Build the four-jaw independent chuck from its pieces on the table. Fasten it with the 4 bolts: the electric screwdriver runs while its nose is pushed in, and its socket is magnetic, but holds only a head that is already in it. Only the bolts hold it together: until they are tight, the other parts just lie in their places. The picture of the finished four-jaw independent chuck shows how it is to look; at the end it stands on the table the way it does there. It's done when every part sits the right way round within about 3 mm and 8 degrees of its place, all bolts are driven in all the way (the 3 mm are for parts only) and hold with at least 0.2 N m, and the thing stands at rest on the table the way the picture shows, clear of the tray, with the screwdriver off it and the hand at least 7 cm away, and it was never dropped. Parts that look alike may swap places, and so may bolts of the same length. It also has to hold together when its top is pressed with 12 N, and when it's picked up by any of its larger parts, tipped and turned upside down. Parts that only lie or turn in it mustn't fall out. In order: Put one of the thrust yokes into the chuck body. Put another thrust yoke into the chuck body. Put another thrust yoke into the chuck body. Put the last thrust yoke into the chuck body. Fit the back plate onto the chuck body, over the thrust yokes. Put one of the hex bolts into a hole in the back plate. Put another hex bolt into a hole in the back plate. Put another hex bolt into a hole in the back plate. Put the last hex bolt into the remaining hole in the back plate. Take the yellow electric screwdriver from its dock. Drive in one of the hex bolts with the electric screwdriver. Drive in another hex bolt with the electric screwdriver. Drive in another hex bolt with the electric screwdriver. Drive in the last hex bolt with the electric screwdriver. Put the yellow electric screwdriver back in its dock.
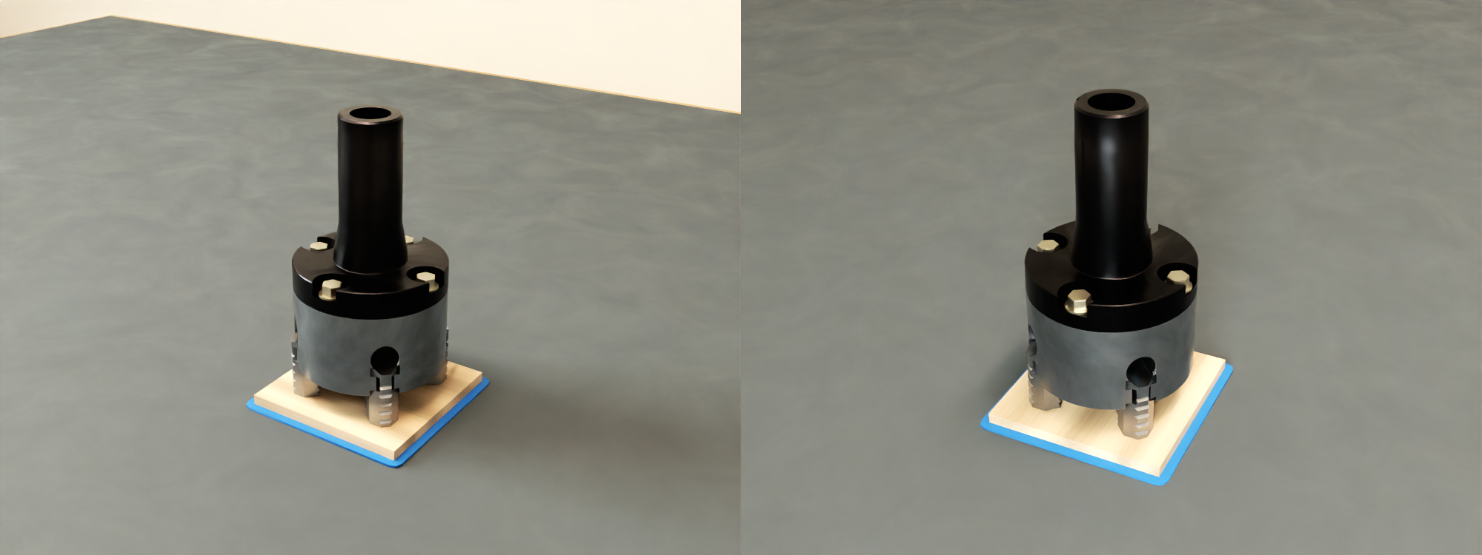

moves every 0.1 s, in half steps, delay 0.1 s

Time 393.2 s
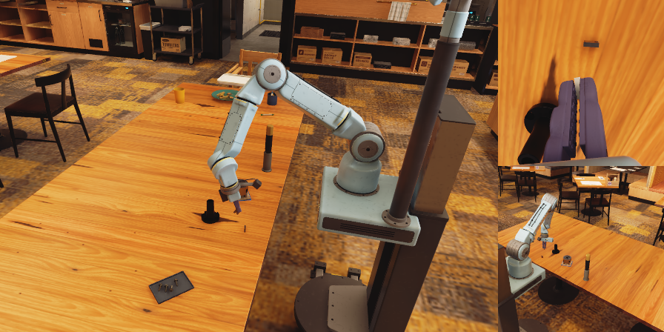C530 R496701520531595509528500404004e516586546

R505490579508474477500
R506490577510472478500
R506488577512472479500e496510511
R506486577515472478500
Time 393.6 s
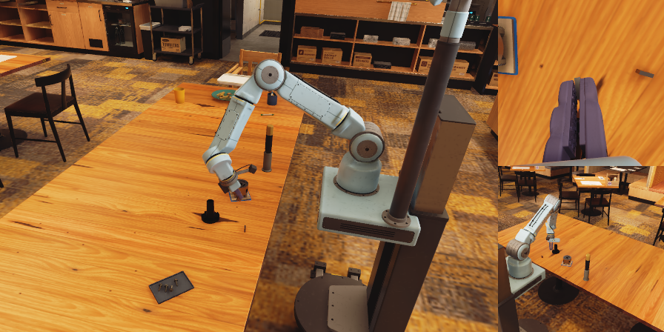C530 R498699538543587523547500412004e516588551

R504488576514474480500
R504488576514472480500
R505488579516472480500
R505492574517474483500
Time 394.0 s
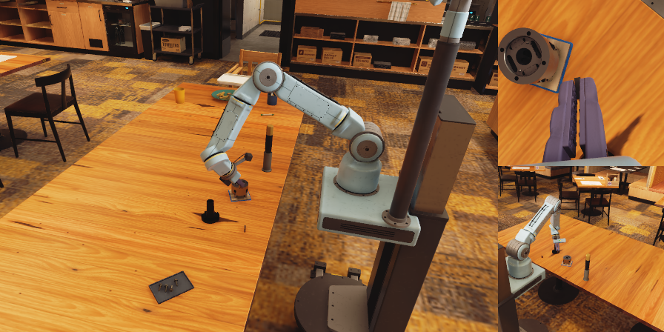C530 R499696555550576541564500423004e515589552

R505496568517474483500
R507508556516476485500
R506520543515478488500
R505526527514482492500
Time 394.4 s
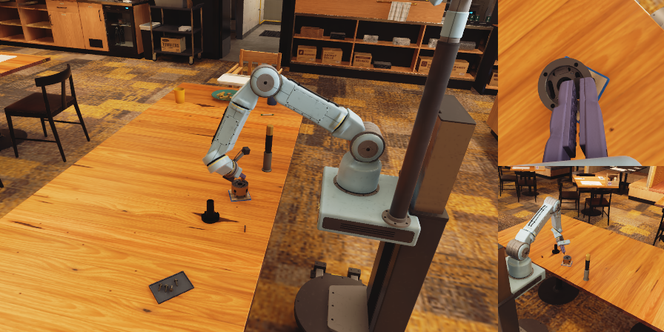C530 R500696569549564559577500436004e514592550

R505526515511486493500
R504520506506492496500
R501514503503496497500
hold
